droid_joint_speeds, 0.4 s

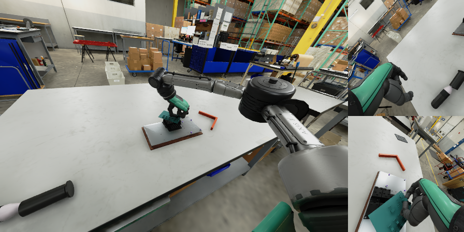R joints 116 40 -105 80 80 -115 147, 577 -308 104, 2 0 -100, -37 -93 -1, 0, tips 17 35 106, 19 55 108, 6 45 63, -10 43 56, -22 42 50. L joints 104 79 -56 111 91 -86 17, 503 324 287, 0 0 -100, -96 27 0, 21, tips 15 -22 124, 15 -72 126, 6 -44 74, -10 -41 66, -22 -39 59. Torso joints 145. Base. Head -28 22. Camera 197 -44 438, 69 -44 -58, -46 -88 12

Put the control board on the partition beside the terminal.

[0.28, 0.10, -0.39, -0.18, 0.44, -0.03, 0.37, 1.00, 0.000, 0.000, 0.000, 0.000, -0.004, -0.001, 0.000, 0.000, 0.000, 0.000, 0.000, 0.000, 0.000, 0.000, 0.000, 0.14, 0.01, -0.11, -0.01, 0.03, -0.01, 0.00, 0.79, 0.000, 0.000, 0.000, 0.000, 0.000, 0.000, 0.000, 0.000, 0.000, 0.000, 0.000, 0.000, 0.000, 0.000, 0.000, -0.009, 0.000, 0.000, 0.000, 0.00, 0.00]
